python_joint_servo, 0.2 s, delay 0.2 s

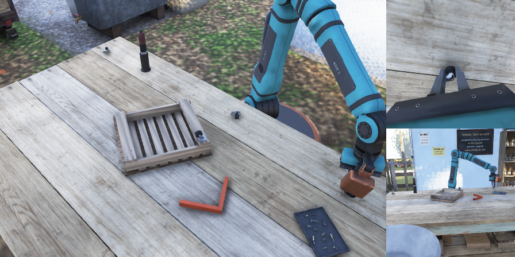R joints -62 3 113 -5 58 42, 362 531 43, 11 4 -99, -39 92 0, 23. Base. Camera 1161 638 889, -52 -52 -68, -69 72 -1
arm.servo_j([-1.082, 0.055, 1.979, -0.089, 1.017, 0.725])
arm.gripper.move(0.023)
base.move(0.000, 0.000, 0.000)

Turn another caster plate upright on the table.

arm.servo_j([-0.975, 0.215, 1.813, 0.208, 1.451, 0.514])
arm.gripper.move(0.021)
